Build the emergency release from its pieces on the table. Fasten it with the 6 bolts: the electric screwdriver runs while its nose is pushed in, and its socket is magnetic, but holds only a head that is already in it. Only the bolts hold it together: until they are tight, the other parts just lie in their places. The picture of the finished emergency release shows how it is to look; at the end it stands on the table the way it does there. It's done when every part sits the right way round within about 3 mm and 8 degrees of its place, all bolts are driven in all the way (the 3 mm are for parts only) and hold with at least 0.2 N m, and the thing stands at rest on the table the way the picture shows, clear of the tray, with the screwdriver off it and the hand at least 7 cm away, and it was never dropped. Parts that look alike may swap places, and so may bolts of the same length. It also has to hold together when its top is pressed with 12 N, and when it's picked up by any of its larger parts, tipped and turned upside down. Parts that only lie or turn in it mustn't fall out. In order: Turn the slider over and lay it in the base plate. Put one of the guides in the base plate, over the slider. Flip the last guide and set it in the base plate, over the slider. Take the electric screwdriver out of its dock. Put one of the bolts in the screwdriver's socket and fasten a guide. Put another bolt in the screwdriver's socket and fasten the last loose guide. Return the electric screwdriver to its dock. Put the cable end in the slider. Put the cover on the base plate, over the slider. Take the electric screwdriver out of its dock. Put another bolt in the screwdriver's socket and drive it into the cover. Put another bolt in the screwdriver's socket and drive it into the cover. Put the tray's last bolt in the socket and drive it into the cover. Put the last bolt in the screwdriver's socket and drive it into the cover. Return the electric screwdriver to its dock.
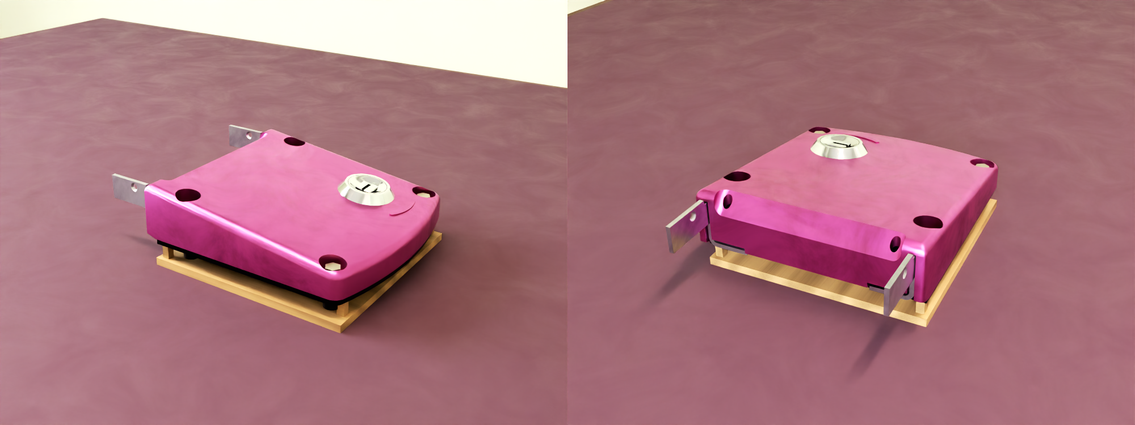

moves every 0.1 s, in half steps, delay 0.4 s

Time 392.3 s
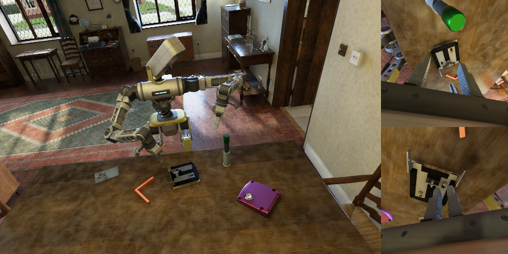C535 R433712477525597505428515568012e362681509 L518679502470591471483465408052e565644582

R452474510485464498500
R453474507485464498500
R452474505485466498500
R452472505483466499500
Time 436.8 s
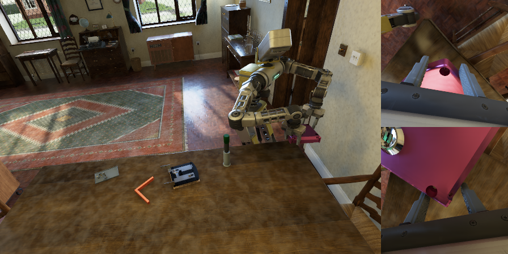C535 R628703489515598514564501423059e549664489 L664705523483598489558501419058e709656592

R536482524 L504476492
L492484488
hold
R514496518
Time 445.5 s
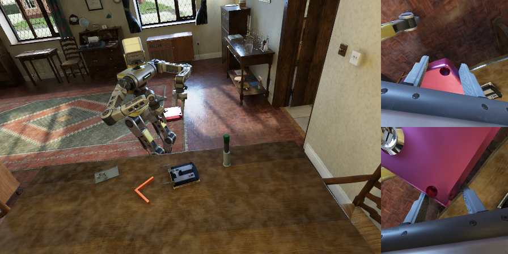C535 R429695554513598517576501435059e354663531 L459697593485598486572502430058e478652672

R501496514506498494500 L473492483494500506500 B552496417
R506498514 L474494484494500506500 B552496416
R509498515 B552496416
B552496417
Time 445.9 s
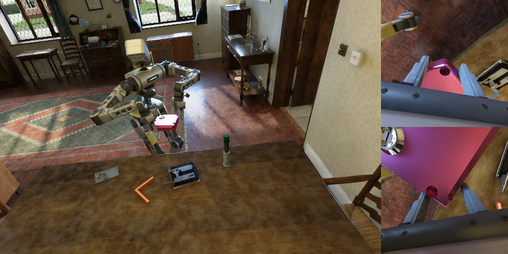C535 R417695534517598512557501418059e338660530 L456697564481598490551501414058e494652635

R517498513 B551496419
R522498511 L482492495 B549496422
R526498508 L484492497496496508500 B546497426
R529496508501492491500 L487492499 B544497430
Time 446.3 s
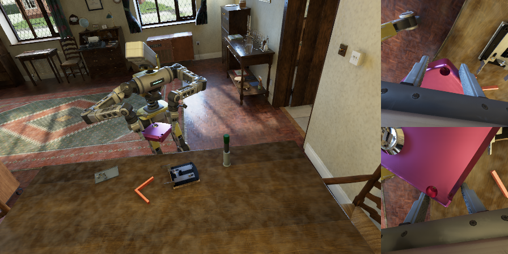C535 R400695513520598507530501405059e321658534 L446697530479598496524501403058e502652583

R531496505500492491500 L489492501495494509500 B541497434
R533496503502490492500 L491492500498494508500 B538498439
R535498500502490492500 L492492502499492510500 B534499446
R539498498502490492500 L497492502497492509500 B530499453
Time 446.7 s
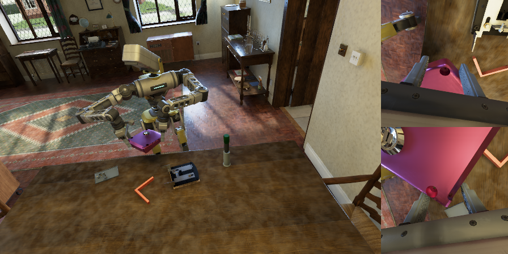C535 R384696500521598503508501400059e313659537 L433697506479598501501502400058e500652546

R542496497500490490500 L498492501497492510500 B525499459
R541496494500490490500 L498492501499492508500 B520499466
R543496493501488492500 L501492502499492508500 B516499475
R547496491499488493500 L504492502499490508500 B511500483
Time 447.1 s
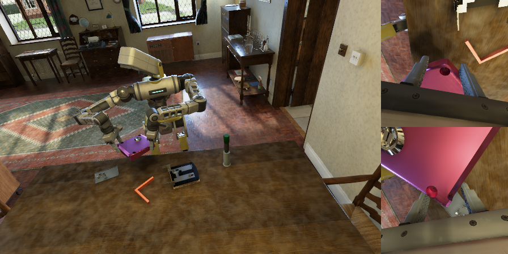C535 R372695491521598500494501400059e309663537 L422697491479598504487502401058e496652519

R549498489499488493500 L506492500498490510500 B506500491
R549496491499488490500 L506490500498490510500
R546496493499488490500 L501490501500492511500
R537498496 L496492501
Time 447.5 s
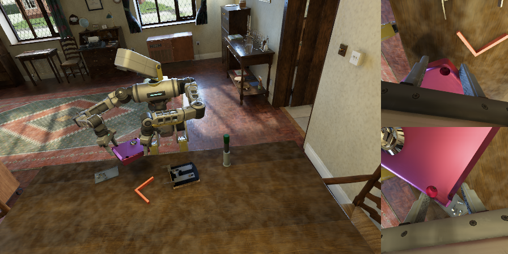C535 R368695486521598499489501401059e309665535 L417697483480598505482501402058e494652509

R530498500 L487492501500496508500
R524498502
R522496504500494492500 L480492502
hold
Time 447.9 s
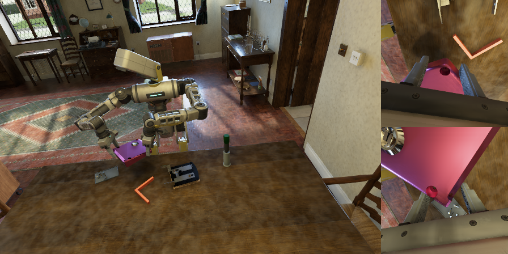C535 R373695482521598500493501400059e313668529 L422697481479598504486501401058e499653508

L480492502
hold
hold
hold
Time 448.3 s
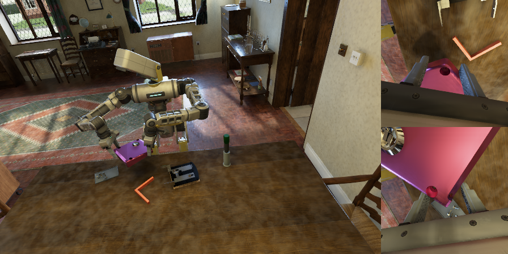C535 R373695482521598500493501400059e313668529 L422697481480598504487501401058e499652508

E513500
E539500
E573500
E605500
E627500
E634500
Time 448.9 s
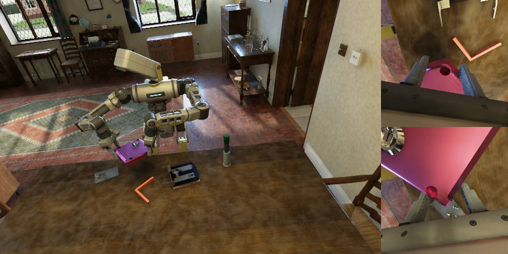C535 R373695482521598500494501400059e313668529 L423697481480598504487501401058e499652508

E626500
E602500
E567500
hold
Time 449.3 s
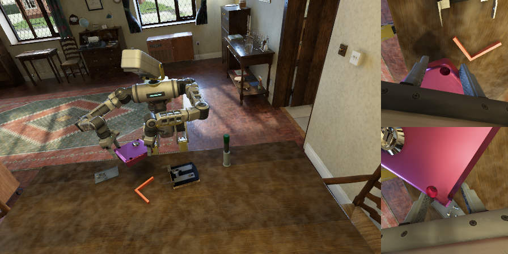C535 R373695482521598500494501400059e313668529 L423697481480598504487501401058e499652508

hold
hold
hold
hold
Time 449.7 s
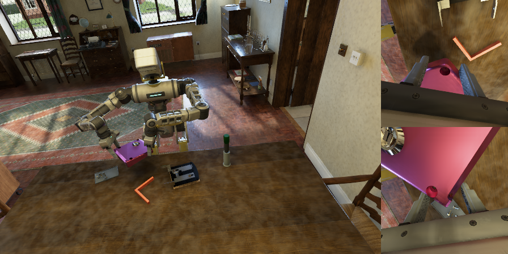C535 R373695482521598500494501400059e313668529 L423697481480598504487501401058e499652508

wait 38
R528498505 L484494501
R540502505499498492500 L496498499498500510500
R554508507499502492500 L513504496498504510500
R568516508499506492500 L528510493498508510500
R580522508500508490500 L541514489499512508500
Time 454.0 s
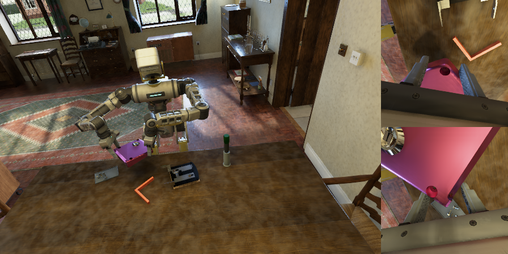C535 R374696482521598500493501400059e314668528 L423697481480598504487501401058e500652508

R588522507499510492500 L549518486501512508500
R592520506499510492500 L553520487501514508500
R595520504497512491500 L553522487499514508500
R593524504497512491500 L551522488499514508500
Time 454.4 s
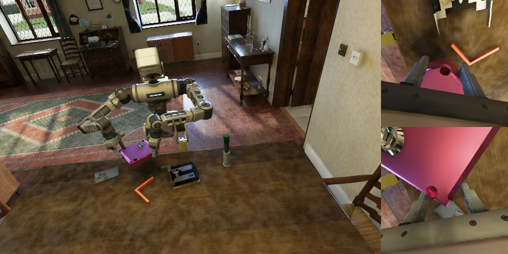C535 R381699483520598499488501401060e316671526 L431700480479598505482501402058e505654509

R593524504497512491500 L549522488501516506500
R593524504497512491500 L549522488501516506500
R593524504497512491500 L546524490501516506500
R595524502495514491500 L546524492501516508500
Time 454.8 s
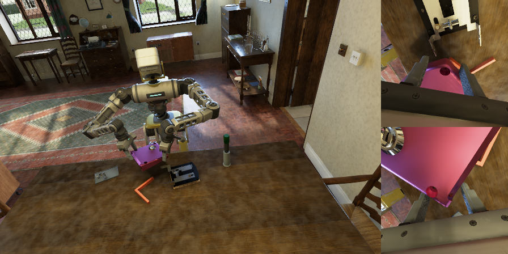C535 R397704484520598497478501402060e326677519 L446705476480598507472501404058e515657513

R597522502495514491500 L544522489501516508500
R597520503495514491500 L542522489501518506500
R597520502495514491500e575528491 L542524491503518507500
R595522502496512489500 L542524491503516509500
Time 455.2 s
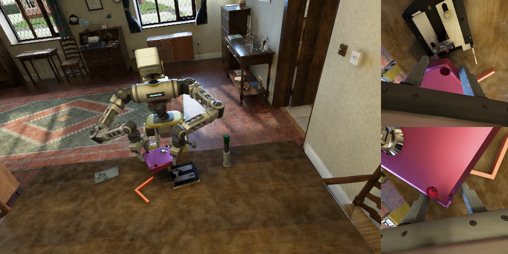C535 R415712485519598494467501406060e341683512 L462712472481598509461501408058e523659519

R593520500496512489500 L542524491503516509500
R582518498495510491500 L534524494503514507500
R563518497495508491500 L519526497501510506500
R543518497 L502528502501506506500
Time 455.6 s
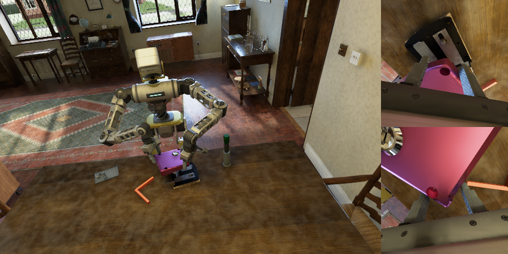C535 R431719487518598492456501410060e356689510 L477717468482598511451501413058e527661522

R527518499 L487528506503504507500
R517512497 L480522509
R515502496
R515494494
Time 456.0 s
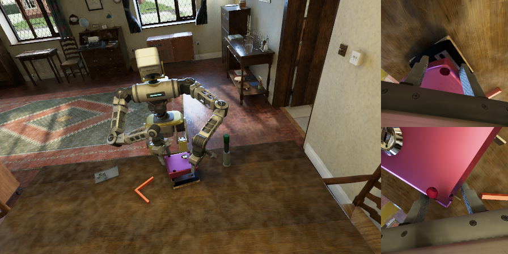C535 R441724487518598490451500413060e364690510 L485723465482598512445500416058e528662523

hold
hold
hold
hold
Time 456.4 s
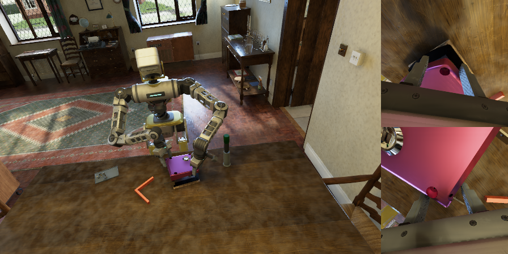C535 R442727488518598490450501413060e364692511 L486727466483598512445500417058e527664523

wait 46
L479498506
R515494496497500495500 L477504504503504509500
R515498496498502498500 L475512504505506509500
R515502496498502498500 L473516503506506511500
R515502496499502496500 L473516503506504511500
L475510506505504509500
R517494495497500493500
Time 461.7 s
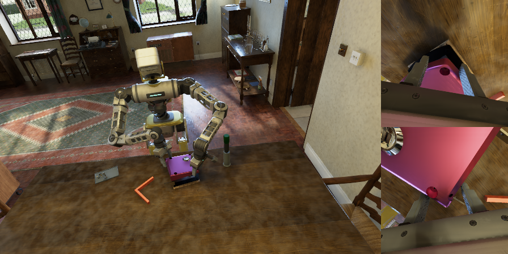C535 R442728488517598490449500414060e365692511 L486728465482598513444500417058e527664523

hold
hold
R515490493
hold
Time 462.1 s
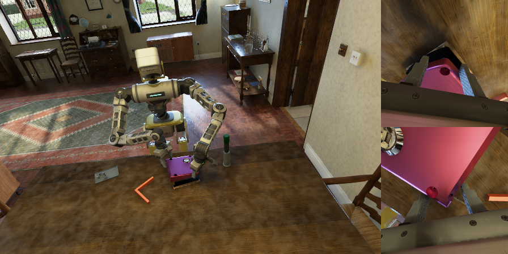C535 R442730488515599492448501415060e366692511 L485731465480597515442500419058e525666522

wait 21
R515496494 L476500508
R515502494 L476506508
R513506494 L476510508
R515506493 L476512508
R515502493 L476508508
hold
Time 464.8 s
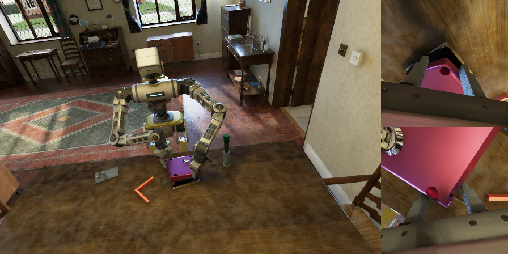C535 R442730488515599492448501415060e366692511 L485731465480597515442500419058e525666522

hold
R515492494
hold
R515498493495498491500 L476504508
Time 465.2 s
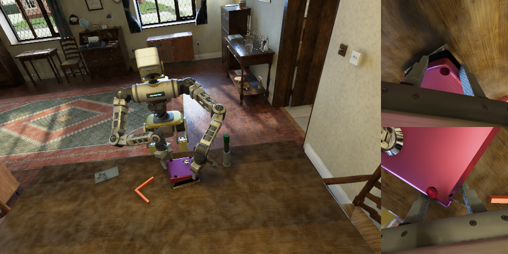C535 R442733488515599492448501415060e366693512 L485734465480597515442500418058e524667522

R515510493 L476512508503500507500
R515516493 L474518508
R515516493 L474518508
R515510493 L474514508
R517506495 L476510508503502507500
R517502495 L474508508
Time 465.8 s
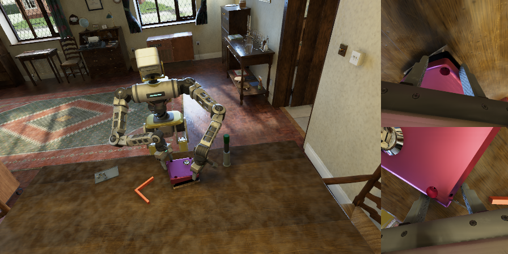C535 R442735488515599492448501415060e365694513 L485737465480597514442501418058e523669522

R515502494 L474510508
L474506508
hold
hold
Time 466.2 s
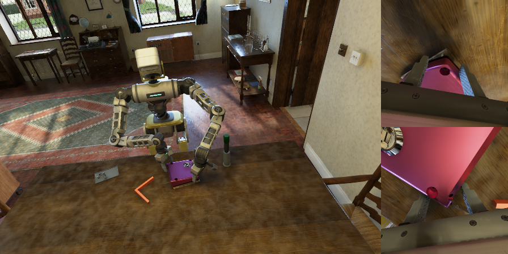C535 R442739488515598492448501415060e365695513 L485740465481597514442501418058e523670522

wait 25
R515494493 L474496508
R515490493 L475494506
hold
L476494508
L476494508
